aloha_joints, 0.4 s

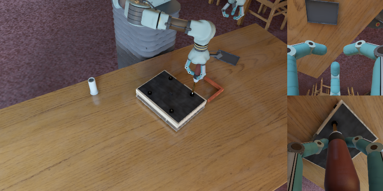R joints 106 24 -110 66 -103 97 -95, 629 -184 223, 6 1 -100, 25 -97 1, 23, tips 0 -21 144, 22 14 146, -11 5 142. L joints 117 56 -108 110 -109 108 -109, 451 303 260, 0 0 -100, -59 -81 0, 34, tips 0 25 132, 22 -12 133, -22 -12 133. Torso joints 332. Base. Camera 1080 -875 1002, -49 40 -77, 62 78 1
[2.046, 0.973, -1.885, 1.916, -1.909, 1.892, -1.904, 0.24, 0.000, 0.025, 0.132, 0.022, -0.012, 0.133, -0.022, -0.012, 0.133, 1.848, 0.417, -1.915, 1.156, -1.794, 1.701, -1.656, 0.16, 0.000, -0.021, 0.144, 0.022, 0.014, 0.146, -0.011, 0.005, 0.142, 0.332, 0.000, 0.000, 0.000]

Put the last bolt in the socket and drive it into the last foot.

[2.046, 0.973, -1.885, 1.917, -1.909, 1.892, -1.903, 0.24, 0.000, 0.025, 0.132, 0.022, -0.012, 0.133, -0.021, -0.013, 0.133, 1.837, 0.416, -1.913, 1.159, -1.798, 1.689, -1.645, 0.06, -0.002, 0.001, 0.132, -0.006, -0.009, 0.124, 0.009, -0.005, 0.128, 0.332, 0.000, 0.000, 0.000]
